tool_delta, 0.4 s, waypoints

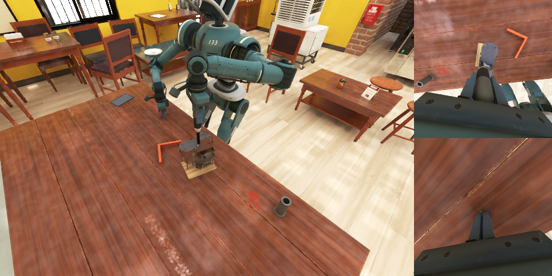R -281 754 982, 0 100 0, -24 0 97, 3. L -34 436 560, -2 100 0, -37 -1 93, 30. Base. Camera 766, 0 70 72, 100 -1 0

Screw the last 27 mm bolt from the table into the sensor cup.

R500500500500500500497 L500500506499500500470 B500500500
